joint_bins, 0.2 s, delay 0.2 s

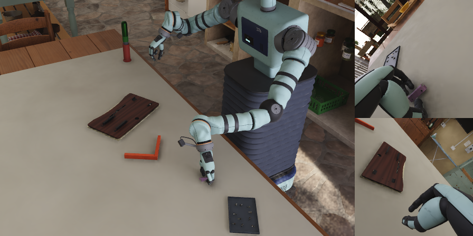R joints 29 55 -6 129 83 -116 80, 470 -287 163, -1 0 -100, 100 0 -1, 5, tips 13 27 105, 13 52 105, 6 36 62. L joints 51 34 -24 60 46 -118 135, 606 395 -3, 1 0 -100, -13 -99 0, 13, tips 14 -21 90, 14 -57 91, 6 -36 63. Torso joints 206. Base. Camera 1173 1195 1003, -39 -70 -59, -88 48 0

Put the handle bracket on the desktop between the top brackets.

127 128 128 128 128 128 128 15 128 128 128 128 128 128 128 128 128 125 122 142 129 116 127 121 21 129 124 128 129 131 128 128 128 128 128 128 128 128
